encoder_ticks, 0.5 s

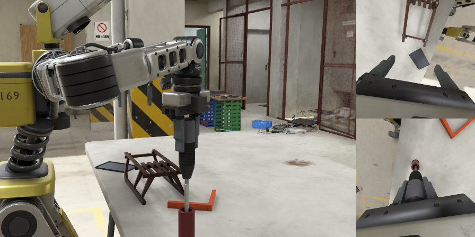R joints 109 87 -97 127 -82 99 -79, 313 -346 250, 0 0 -100, 87 50 0, 37. L joints 96 70 -79 128 -78 102 -28, 329 260 274, 0 0 -100, -100 -3 0, 103. Torso joints 407. Base. Camera 22 -1134 447, 32 93 -16, 95 -32 0
3286,3036,950,3496,1119,3173,1152,37,3145,2839,1150,3506,1165,3205,1725,103,407,0,0,2048

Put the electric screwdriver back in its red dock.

3186,3051,892,3512,1016,3052,1145,27,3145,2840,1150,3507,1165,3205,1725,103,407,0,0,2048
